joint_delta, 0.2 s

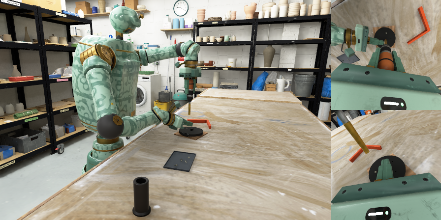R joints 37 38 -71 118 -8 -42 -104, 468 -15 63, 71 62 -34, 63 -77 -7, 0. L joints 113 16 -96 98 134 -104 69, 459 21 228, 0 0 -100, 71 71 0, 32. Torso joints 268. Base. Camera 535 -1092 385, -18 96 -23, 98 18 0

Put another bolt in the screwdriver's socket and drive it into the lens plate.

R499494541536649375567500 L517471507443531478483490
